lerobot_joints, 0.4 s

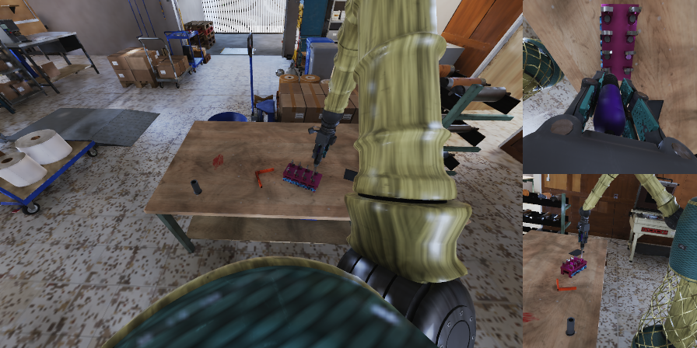R joints 138 20 -32 106 17 -31 110, 599 -617 1026, 0 1 -100, 32 -95 -1, 29. Torso joints 770. Base. Head -27 47. Camera 121 -37 1619, 61 -31 -73, -45 -89 0
{"j1.pos": 137.7, "j2.pos": 19.6, "j3.pos": -31.8, "j4.pos": 105.5, "j5.pos": 16.8, "j6.pos": -30.6, "j7.pos": 110.3, "grip.pos": 26, "t1.pos": 770.5, "forward.pos": 0.0, "left.pos": 0.0, "turn_left.pos": 0.0, "pan.pos": -27.0, "tilt.pos": 46.9}

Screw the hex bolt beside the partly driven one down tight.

{"j1.pos": 137.5, "j2.pos": 19.6, "j3.pos": -31.8, "j4.pos": 105.5, "j5.pos": 16.7, "j6.pos": -30.5, "j7.pos": 110.3, "grip.pos": 13, "t1.pos": 770.3, "forward.pos": -0.1, "left.pos": 0.0, "turn_left.pos": 0.0, "pan.pos": -27.0, "tilt.pos": 46.9}
